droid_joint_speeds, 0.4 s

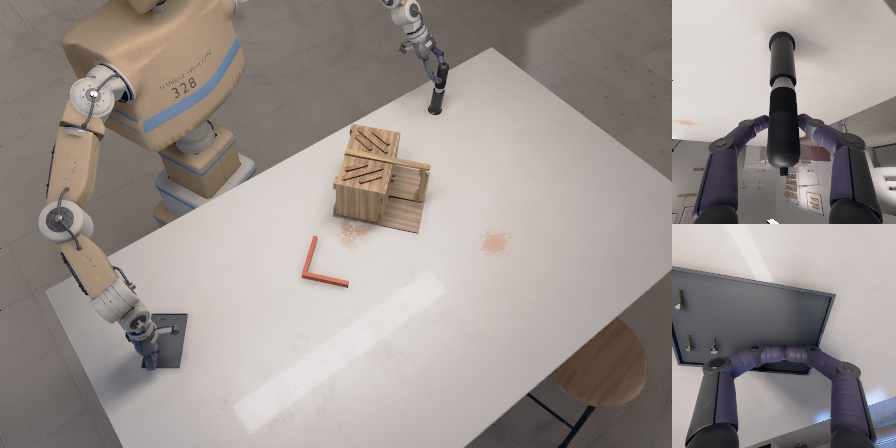R joints 54 62 -65 53 -70 -9 127, 350 -594 759, 3 -5 -100, 62 -78 5, 0, tips 0 -7 128, 0 7 129. L joints 91 60 -105 63 -40 -2 13, 573 565 916, 60 8 -80, -14 99 0, 28, tips 0 22 145, 0 -23 146. Torso joints 502. Base. Camera 996 -780 2135, -28 47 -84, 85 52 0

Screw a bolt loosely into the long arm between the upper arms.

[0.03, 0.07, 0.03, 0.12, -0.08, -0.02, 0.06, 1.00, 0.000, 0.005, -0.004, 0.000, -0.010, -0.005, 0.00, 0.00, 0.00, 0.01, 0.00, 0.00, 0.00, 0.89, 0.000, 0.000, 0.000, 0.000, 0.000, 0.000, 0.000, 0.000, 0.000, 0.000]
